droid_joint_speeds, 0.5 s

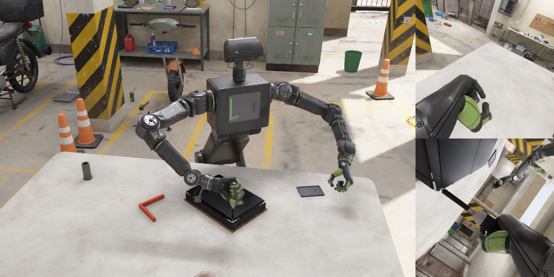R joints 91 61 -122 97 -130 -28 121, 578 -203 190, 96 27 -11, -28 96 -8, 0, tips 35 63 103, 20 37 69, 5 34 70, -9 31 64, -22 32 60. L joints 18 64 -32 99 87 -31 43, 504 267 91, 10 -79 -61, -96 -23 13, 2, tips 18 -35 106, 18 -60 108, 6 -43 74, -10 -40 66, -21 -39 60. Torso joints 396. Base. Camera 1748 -711 1147, -84 27 -47, 31 95 -1

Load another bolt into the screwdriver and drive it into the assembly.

[-0.02, -0.01, 0.00, -0.02, 0.00, -0.01, -0.01, 1.00, 0.000, 0.000, 0.000, 0.000, 0.000, -0.002, 0.000, 0.000, 0.000, 0.000, 0.000, 0.000, 0.000, 0.000, 0.000, 0.00, 0.00, 0.00, 0.00, 0.00, 0.00, 0.00, 0.98, 0.000, 0.000, 0.000, 0.000, 0.000, 0.000, 0.000, 0.000, 0.000, 0.000, 0.000, 0.000, 0.000, 0.000, 0.000, 0.000, 0.000, 0.000, 0.000]
